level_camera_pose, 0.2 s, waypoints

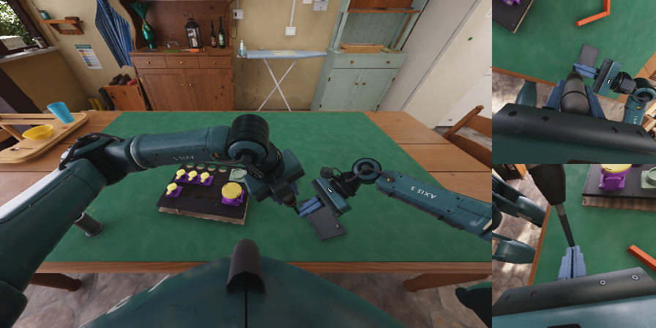R 176 462 261, -70 69 -19, -26 0 97, 1. L 99 334 236, 45 88 13, 83 -47 29, 35. Base. Head 0 44. Camera 539, 0 70 72, 100 0 0
R544615315430569481474500597001 L525584309545588513583453529035 B500500500 E500500

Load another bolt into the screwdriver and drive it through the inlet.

R544615315430569481474500597000 L524584309548587513576451543025
